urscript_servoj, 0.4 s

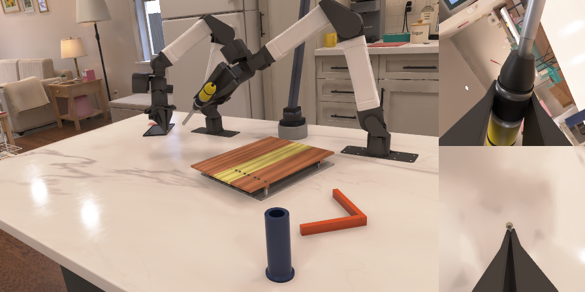R joints -37 -19 140 50 63 74, 284 -325 73, 39 28 -88, 89 -36 27, 2. L joints 75 14 108 -4 158 77, 323 -119 193, 98 -7 -17, -9 64 -76, 31. Camera 1110 585 411, -73 -60 -32, -61 79 -10
servoj([-0.6507, -0.3365, 2.4513, 0.8735, 1.0926, 1.2859]) # right
rq_move(249) # right
servoj([1.3024, 0.2394, 1.8817, -0.0623, 2.7655, 1.3421]) # left
rq_move(148) # left

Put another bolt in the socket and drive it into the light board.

servoj([-0.4302, -0.4318, 2.4989, 0.8308, 1.0125, 1.3929]) # right
rq_move(255) # right
rq_move(165) # left
